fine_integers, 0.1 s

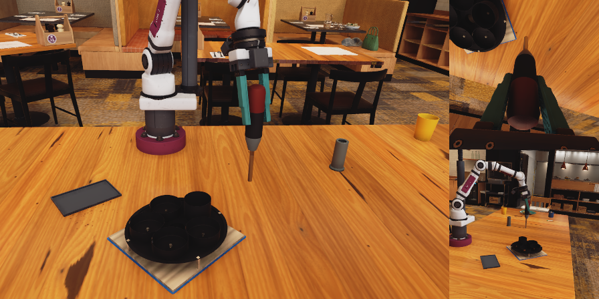R 448 220 270, 29 12 -95, -33 94 1, 37. Camera 1101 59 519, -89 13 -44, 13 99 4
44846,22019,26989,-4754,27863,941,3715

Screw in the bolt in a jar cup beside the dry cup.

48109,17364,26302,-3491,27961,672,2700
